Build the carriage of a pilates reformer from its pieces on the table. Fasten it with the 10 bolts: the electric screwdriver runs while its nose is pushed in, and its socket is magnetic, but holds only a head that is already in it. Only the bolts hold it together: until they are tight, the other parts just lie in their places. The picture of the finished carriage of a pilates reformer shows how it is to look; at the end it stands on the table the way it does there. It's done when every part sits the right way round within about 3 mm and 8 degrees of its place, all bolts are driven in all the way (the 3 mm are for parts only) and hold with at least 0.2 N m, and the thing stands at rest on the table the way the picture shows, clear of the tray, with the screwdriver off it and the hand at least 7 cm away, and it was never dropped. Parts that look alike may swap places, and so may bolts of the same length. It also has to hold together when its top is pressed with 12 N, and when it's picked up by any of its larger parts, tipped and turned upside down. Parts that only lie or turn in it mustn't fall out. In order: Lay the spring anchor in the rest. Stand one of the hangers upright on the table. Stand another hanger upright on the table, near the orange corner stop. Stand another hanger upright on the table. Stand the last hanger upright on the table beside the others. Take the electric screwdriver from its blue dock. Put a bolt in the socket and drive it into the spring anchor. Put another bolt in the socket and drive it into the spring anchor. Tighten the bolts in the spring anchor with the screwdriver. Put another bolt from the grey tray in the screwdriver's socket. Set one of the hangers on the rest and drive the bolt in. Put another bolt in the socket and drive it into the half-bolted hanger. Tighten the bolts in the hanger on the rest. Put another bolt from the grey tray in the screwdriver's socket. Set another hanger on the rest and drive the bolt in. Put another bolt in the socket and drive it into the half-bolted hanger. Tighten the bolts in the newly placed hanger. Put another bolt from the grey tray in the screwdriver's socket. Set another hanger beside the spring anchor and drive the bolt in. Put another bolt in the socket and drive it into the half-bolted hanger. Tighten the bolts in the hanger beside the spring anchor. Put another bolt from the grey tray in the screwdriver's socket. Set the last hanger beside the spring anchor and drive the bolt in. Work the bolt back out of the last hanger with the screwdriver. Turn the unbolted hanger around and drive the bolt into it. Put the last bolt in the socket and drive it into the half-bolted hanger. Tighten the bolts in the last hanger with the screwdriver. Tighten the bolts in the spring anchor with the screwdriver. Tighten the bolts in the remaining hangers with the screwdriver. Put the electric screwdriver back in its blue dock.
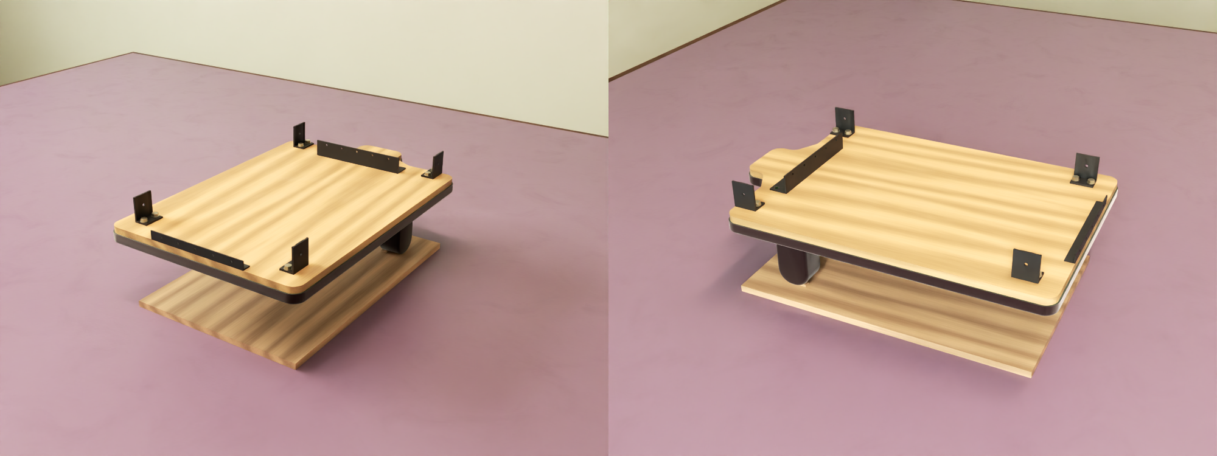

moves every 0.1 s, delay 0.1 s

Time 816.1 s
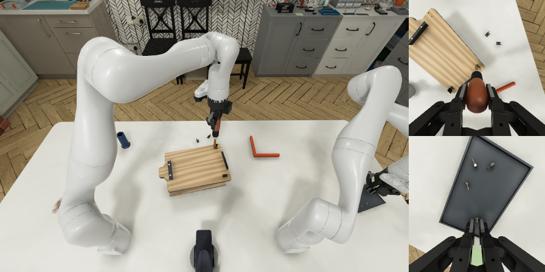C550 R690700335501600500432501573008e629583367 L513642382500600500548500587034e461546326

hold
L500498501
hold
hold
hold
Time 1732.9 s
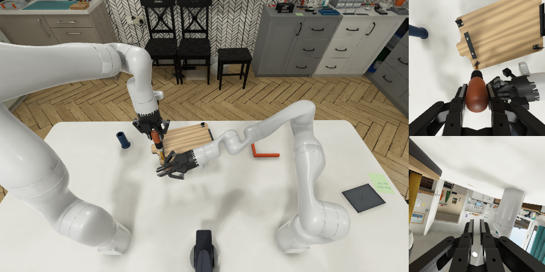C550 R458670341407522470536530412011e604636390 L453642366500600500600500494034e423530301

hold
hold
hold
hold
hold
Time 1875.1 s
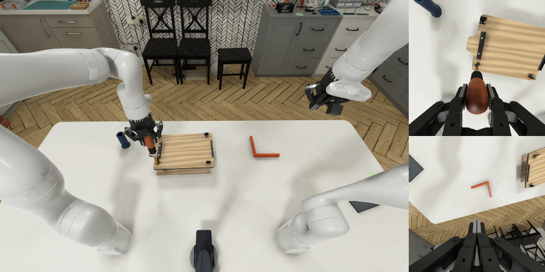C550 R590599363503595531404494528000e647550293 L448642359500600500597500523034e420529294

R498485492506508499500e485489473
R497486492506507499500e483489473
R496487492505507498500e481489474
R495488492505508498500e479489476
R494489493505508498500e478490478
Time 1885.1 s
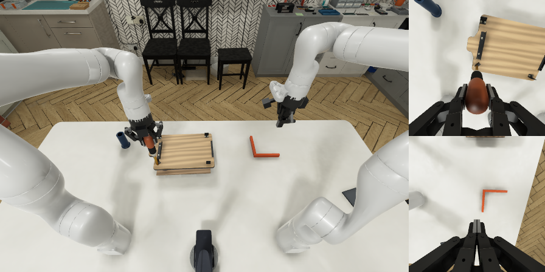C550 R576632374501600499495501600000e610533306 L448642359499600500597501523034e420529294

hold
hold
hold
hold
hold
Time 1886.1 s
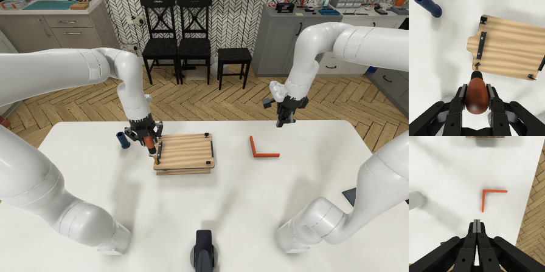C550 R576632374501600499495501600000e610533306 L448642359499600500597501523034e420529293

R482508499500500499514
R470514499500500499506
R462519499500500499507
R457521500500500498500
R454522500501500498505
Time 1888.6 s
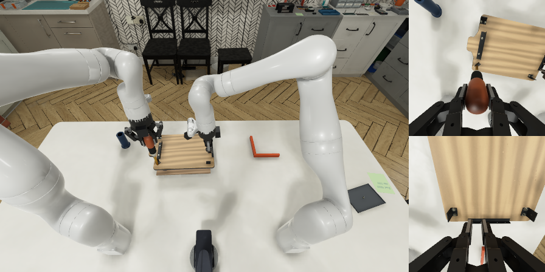C550 R508673374511599500495501600018e566556356 L448642359499600500597501523034e420529294

hold
hold
hold
hold
hold
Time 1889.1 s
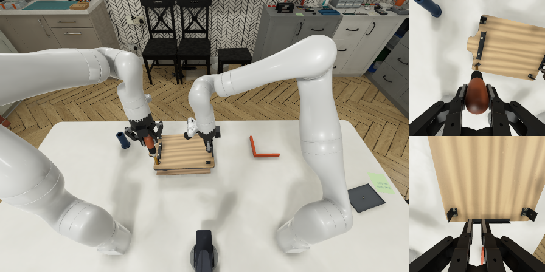C550 R508672374511599500495501600015e566556355 L448642359500600500597500523034e420529294

hold
hold
hold
hold
hold
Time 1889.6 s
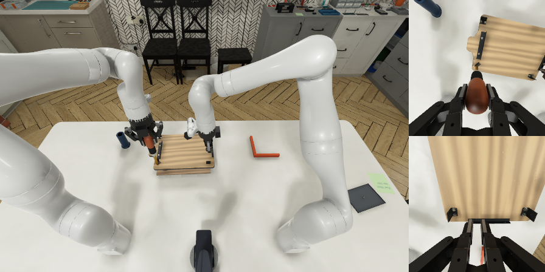C550 R508672374511599500495501600015e566556355 L448642359499600500597501523034e420529294

hold
hold
hold
hold
hold
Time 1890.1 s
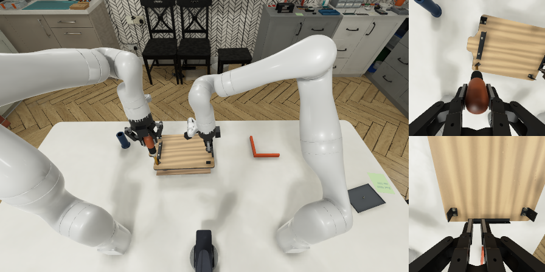C550 R508672374511599500495501600015e566556356 L448642359499600500597501523034e420529294

hold
hold
hold
hold
R500503500
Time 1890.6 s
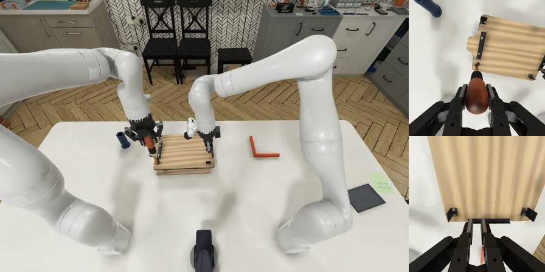C550 R508672374511599500495501600015e566556356 L448642359499600500597501523034e420529294

R501507501
R502511501
R502511501
R501509500
R500505499
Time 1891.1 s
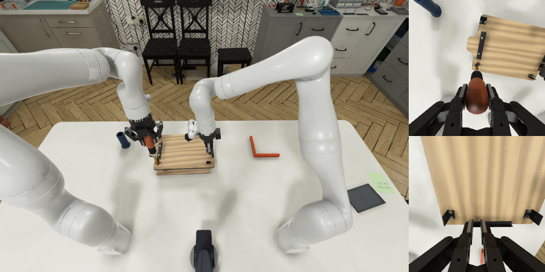C550 R508676374512599500495501600015e566558357 L448642359500600500597500523034e420529294

R500503500
R500503501
R500503501
R500503500
hold
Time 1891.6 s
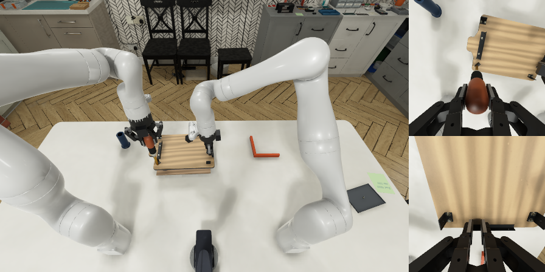C550 R508679374512599500495501600015e565559358 L448642359500600500597500523034e420529293

hold
hold
hold
hold
hold
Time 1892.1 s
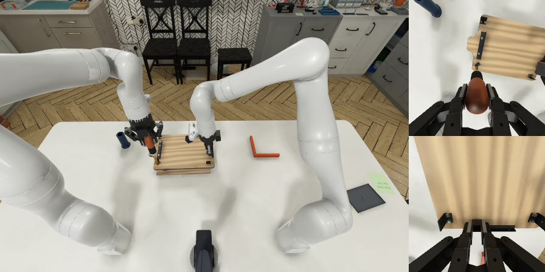C550 R508679374511599500495501600015e565559358 L448642359500600500597500523034e420529293

hold
hold
hold
hold
hold
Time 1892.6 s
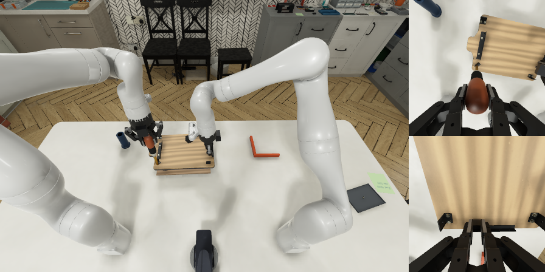C550 R508679374511599500495501600015e565559358 L448642359499600500597501523034e420529294

hold
hold
hold
hold
hold
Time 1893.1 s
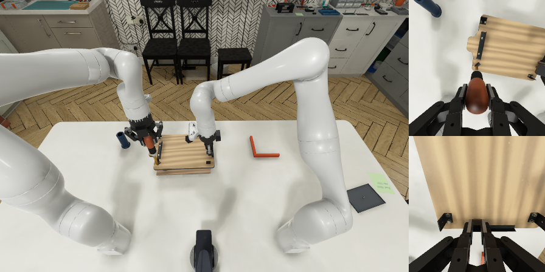C550 R508679374511599500495501600015e565559358 L448642359500600500597500523034e420529293

hold
hold
hold
hold
hold
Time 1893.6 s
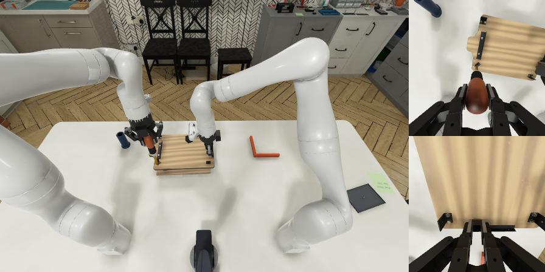C550 R508679374511599500495501600015e565559358 L448642359500600500597500523034e420529293

hold
hold
hold
hold
hold
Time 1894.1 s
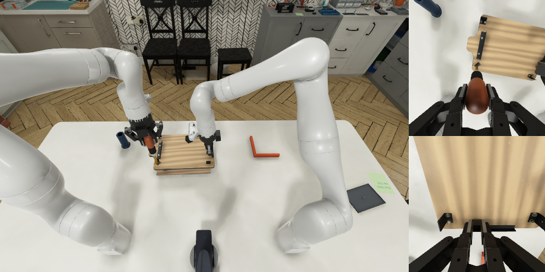C550 R508679374511599500495501600015e565559358 L448642359500600500597500523034e420529293

hold
hold
hold
hold
hold
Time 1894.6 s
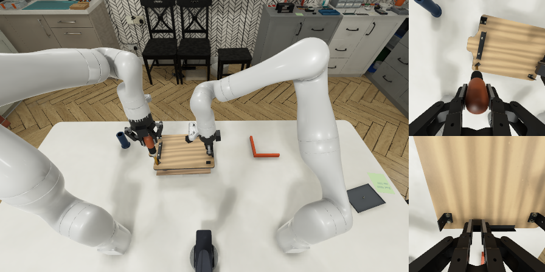C550 R508679374511599500495501600015e565559358 L448642359499600500597501523034e420529294

hold
hold
hold
hold
hold
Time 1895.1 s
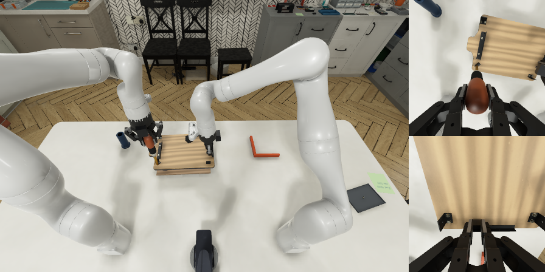C550 R509679374511599500495501600015e565559358 L448642359499600500597501523034e420529294

hold
hold
hold
hold
hold
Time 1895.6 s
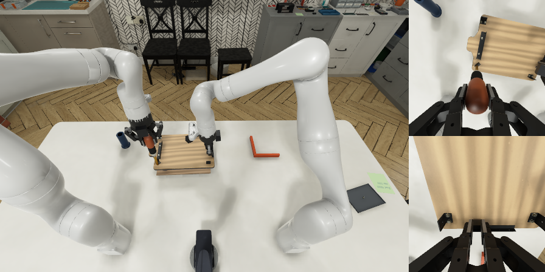C550 R508679374511599500495501600015e565559358 L448642359500600500597500523034e420529294

hold
hold
hold
hold
hold
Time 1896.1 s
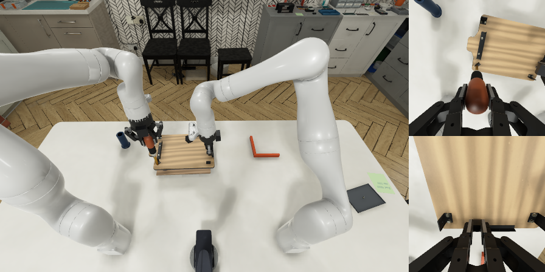C550 R508679374511599500495501600015e565559358 L448642359499600500597501523034e420529294

hold
hold
hold
hold
hold
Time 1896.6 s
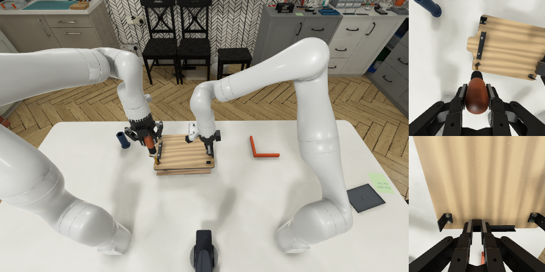C550 R508679374511599500495501600015e565559358 L448642359500600500597501523034e420529294

hold
hold
hold
hold
hold
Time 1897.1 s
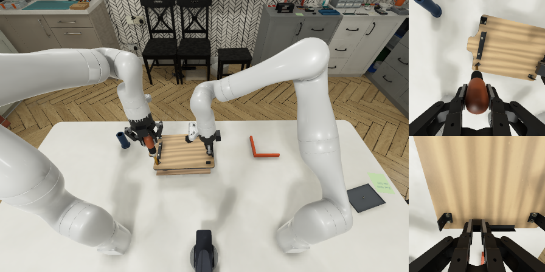C550 R508679374511599500495501600015e565559358 L448642359499600500597501523034e420529294

hold
hold
hold
hold
hold
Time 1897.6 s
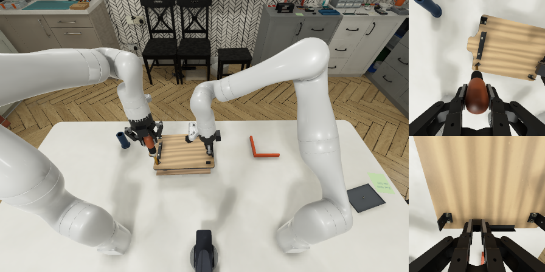C550 R508679374511599500495501600015e565559358 L448642359499600500597501523034e420529294

hold
hold
hold
hold
hold
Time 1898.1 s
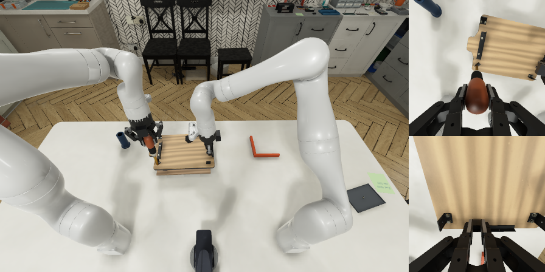C550 R508679374511599500495501600015e565559358 L448642359500600500597500523034e420529294

hold
hold
hold
hold
hold
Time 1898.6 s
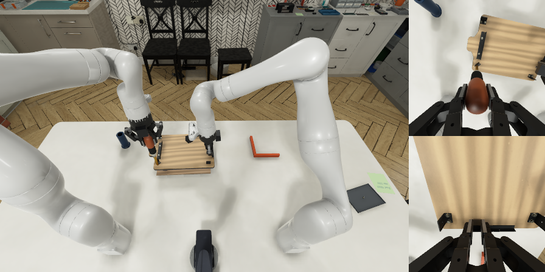C550 R508679374511599500495501600015e565559358 L448642359500600500597500523034e420529294

hold
hold
hold
hold
hold
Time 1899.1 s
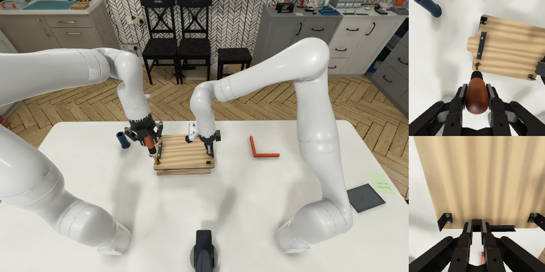C550 R508679374511599500495501600015e565559358 L448642359499600500597501523034e420529294

hold
hold
hold
hold
hold
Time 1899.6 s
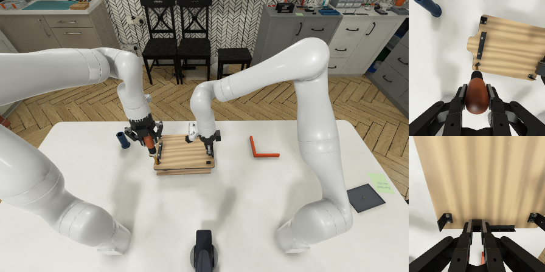C550 R508679374511599500495501600015e565559358 L448642359499600500597501523034e420529294

hold
hold
hold
hold
hold
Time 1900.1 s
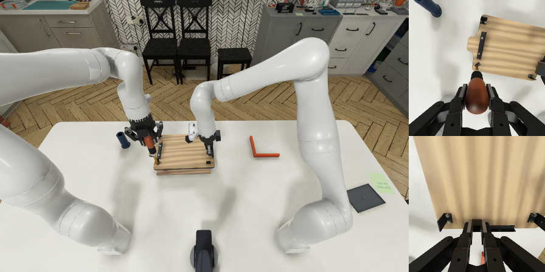C550 R508679374511599500495501600015e565559358 L448642359499600500597501523034e420529294

R501500500
L500498500
R502501501
L499497499
R502502501
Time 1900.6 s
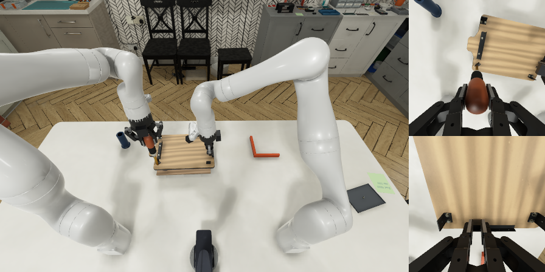C550 R509679374511599500495501600015e565559358 L448642359499600500597501523034e420529294

R502502500 L498497499
R502502500
R503502500
hold
hold
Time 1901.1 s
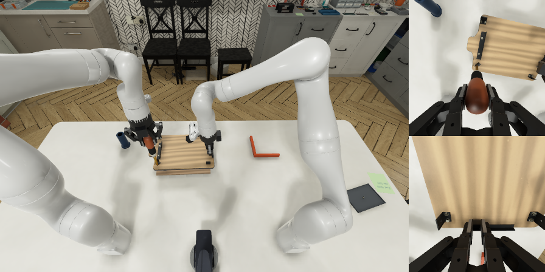C550 R509679374511599500495501600015e566559358 L448642358499600500597501523034e420529293

hold
hold
hold
hold
hold
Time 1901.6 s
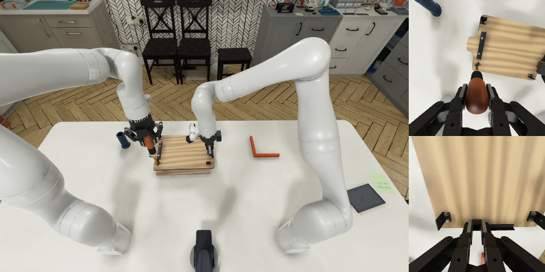C550 R509680374511599500495501600015e566559358 L448642358500600499597501523034e420529294

hold
hold
hold
hold
hold
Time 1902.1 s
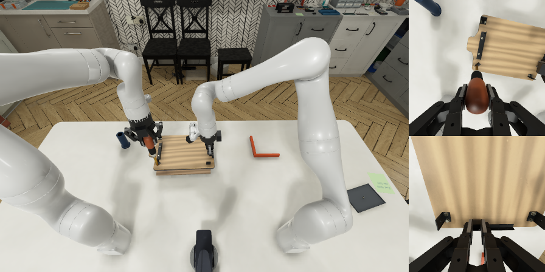C550 R509680374511599500495501600015e566559358 L448642358500600499597500523034e420529294

hold
hold
hold
hold
hold
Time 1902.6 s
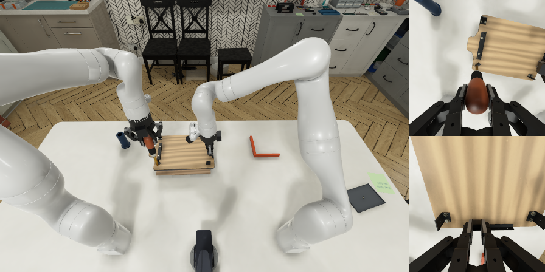C550 R509680374511599500495501600015e566559358 L448642358500600499597500523034e420529294

hold
hold
hold
hold
hold
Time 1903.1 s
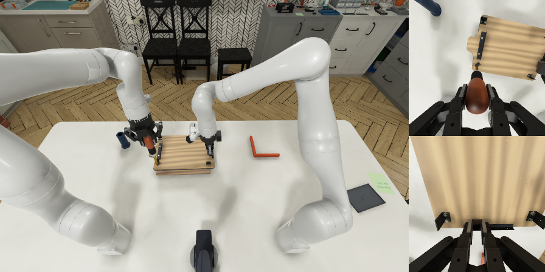C550 R509680374511599500495501600015e566559358 L448642358500600499597500523034e420529293

hold
hold
hold
hold
hold
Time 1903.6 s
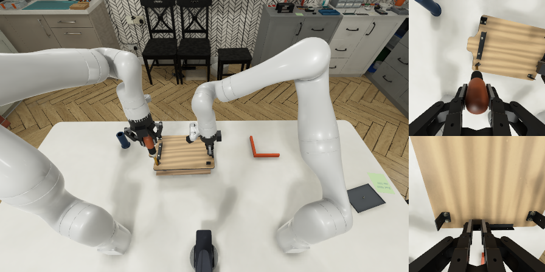C550 R509680374511599500495501600015e566559358 L448642358500600499597500523034e420529293

hold
hold
hold
hold
hold
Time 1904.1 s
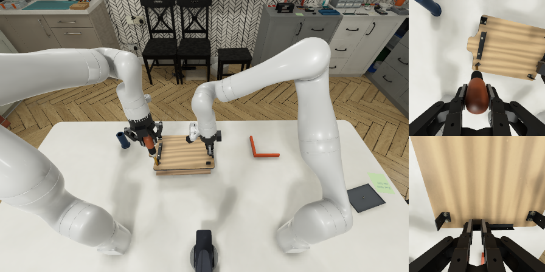C550 R509680374511599500495501600015e566559358 L448642358500600499597500523034e420529293

hold
hold
hold
hold
R503501501
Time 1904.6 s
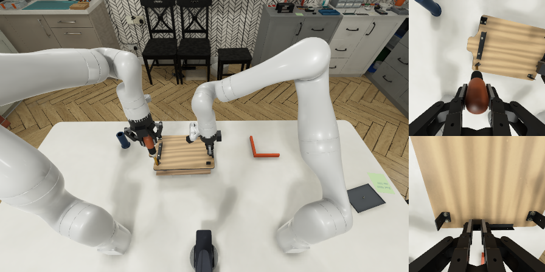C550 R509680374511599500495501600015e566559358 L448642358500600499597500523034e420529293

L498496500
R504502501
L498495501
L497495501
R504503502 L497495500
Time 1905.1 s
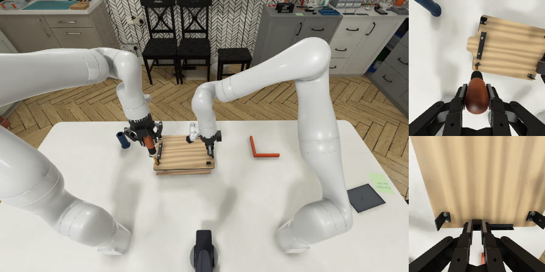C550 R509680374511599500495501600015e566559358 L448642358500600500597500523034e420529293

hold
hold
hold
hold
hold
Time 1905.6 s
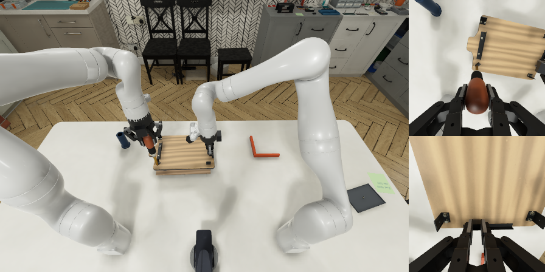C550 R509680374510599500495501600015e566559358 L448642358500600499597500523034e420529293

hold
hold
hold
hold
hold
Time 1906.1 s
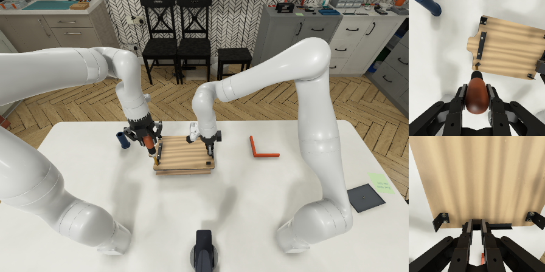C550 R509680374510599499495501600015e566559358 L448642358500600499597500523034e420529293

hold
hold
hold
hold
hold
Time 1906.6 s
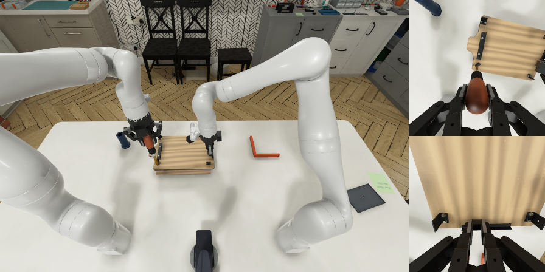C550 R509680374510599500495501600015e566559358 L448642358500600499597500523034e420529293

hold
hold
hold
hold
hold
